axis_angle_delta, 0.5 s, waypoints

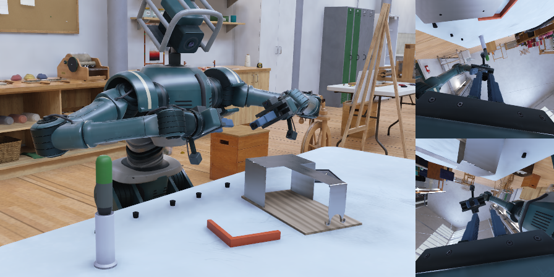R 371 -167 235, -4 99 -15, -88 -11 -46, 27. L 406 -63 233, 0 -98 -22, 87 -11 49, 14. Base. Camera 1180 -1194 465, -63 75 -20, 76 65 2

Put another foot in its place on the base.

right position: -7.2 -11.9 -5.1; rotation: -0.96 0.19 0.22 26.3
left position: 2.0 0.1 -2.8; rotation: 1.00 -0.01 0.00 36.2; gripper: 1.0
base: 0.0 0.0 0.0
